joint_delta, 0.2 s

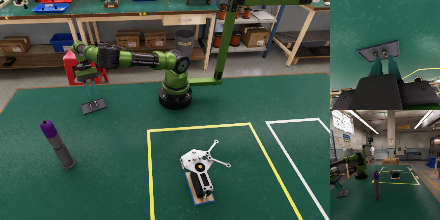R joints 59 69 -75 96 29 131 -36, -12 -404 53, 49 16 -86, -32 95 0, 19. Camera 801 -128 683, -73 7 -68, 9 100 0

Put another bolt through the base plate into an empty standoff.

R492512504505516492498500
